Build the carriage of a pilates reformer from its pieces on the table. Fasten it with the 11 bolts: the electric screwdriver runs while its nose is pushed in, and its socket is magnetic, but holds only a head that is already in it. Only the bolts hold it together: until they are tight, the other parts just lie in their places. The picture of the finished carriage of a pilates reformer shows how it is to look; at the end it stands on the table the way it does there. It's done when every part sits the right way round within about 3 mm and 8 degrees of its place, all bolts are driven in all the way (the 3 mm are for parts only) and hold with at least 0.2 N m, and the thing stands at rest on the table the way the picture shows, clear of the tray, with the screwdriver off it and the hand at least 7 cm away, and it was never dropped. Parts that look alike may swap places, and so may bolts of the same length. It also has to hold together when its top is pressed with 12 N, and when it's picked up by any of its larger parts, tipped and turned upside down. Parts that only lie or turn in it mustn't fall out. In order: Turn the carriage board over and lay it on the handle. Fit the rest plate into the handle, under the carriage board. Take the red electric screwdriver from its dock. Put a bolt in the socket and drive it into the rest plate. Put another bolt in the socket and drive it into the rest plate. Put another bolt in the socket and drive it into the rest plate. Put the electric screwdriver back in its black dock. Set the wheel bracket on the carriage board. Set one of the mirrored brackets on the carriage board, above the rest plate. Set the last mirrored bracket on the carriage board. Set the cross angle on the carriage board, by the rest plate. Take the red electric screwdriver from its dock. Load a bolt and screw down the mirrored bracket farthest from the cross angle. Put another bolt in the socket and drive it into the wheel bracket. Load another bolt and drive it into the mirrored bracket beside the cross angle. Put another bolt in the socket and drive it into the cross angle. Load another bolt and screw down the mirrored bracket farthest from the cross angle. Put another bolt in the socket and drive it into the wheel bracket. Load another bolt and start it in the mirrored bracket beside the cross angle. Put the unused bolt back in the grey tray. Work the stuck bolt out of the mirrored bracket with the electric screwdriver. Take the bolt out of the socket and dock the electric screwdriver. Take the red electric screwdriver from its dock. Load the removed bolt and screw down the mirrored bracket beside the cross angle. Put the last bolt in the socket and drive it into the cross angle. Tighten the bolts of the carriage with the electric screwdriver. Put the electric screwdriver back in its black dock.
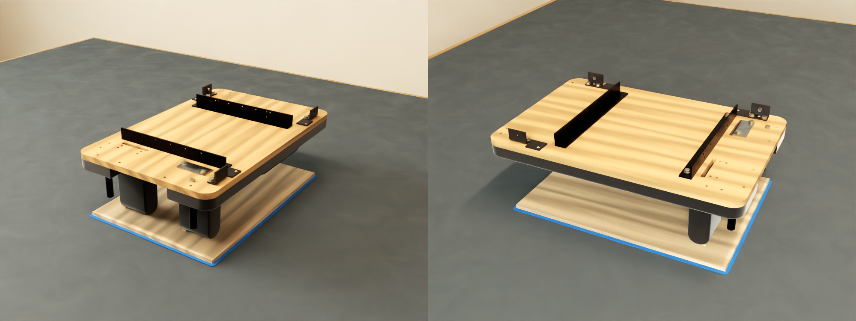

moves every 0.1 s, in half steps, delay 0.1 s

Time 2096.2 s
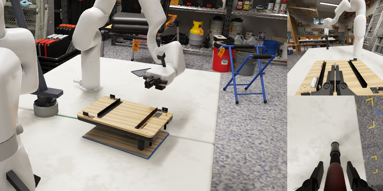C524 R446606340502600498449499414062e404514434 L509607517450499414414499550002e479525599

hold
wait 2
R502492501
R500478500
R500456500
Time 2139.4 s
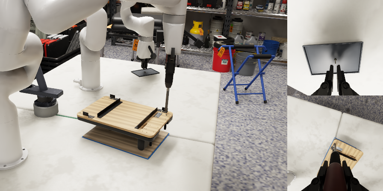C524 R526584501500600500500500400033e436524444 L507642681498600503414499450008e453514623

hold
hold
hold
hold
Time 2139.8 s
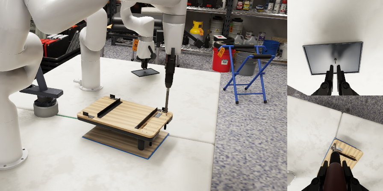C524 R526583501500600500500500400033e436524444 L507642681498600503414499450008e453514623

hold
hold
hold
hold
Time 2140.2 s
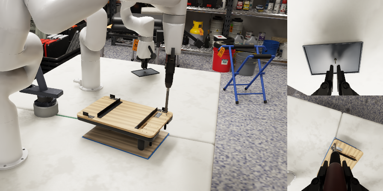C524 R526583501500600500500500400033e436524444 L507642681498600503414499450008e453514623

hold
hold
hold
hold
